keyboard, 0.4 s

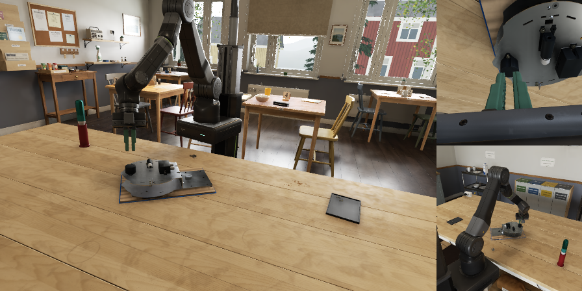R -291 335 864, 11 89 -44, 96 1 26, 10. Base. Camera 1227, 2 34 94, 100 -5 0

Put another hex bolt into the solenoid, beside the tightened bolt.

> a1 w1 B -6 30 0.0
